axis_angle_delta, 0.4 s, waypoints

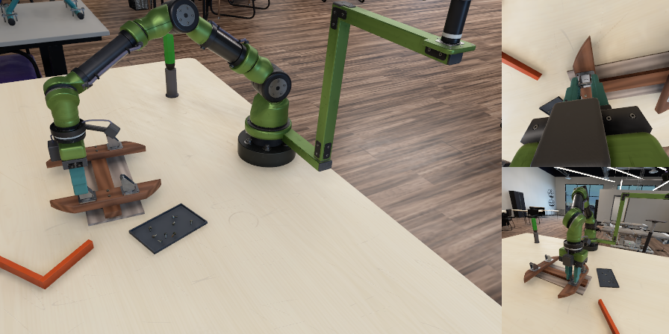R 526 67 82, 0 0 -100, -11 -99 0, 24. Camera 602 977 674, -42 -74 -54, -88 47 3

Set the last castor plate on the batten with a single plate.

position: 0.1 -0.2 -0.1; gripper: 0.0
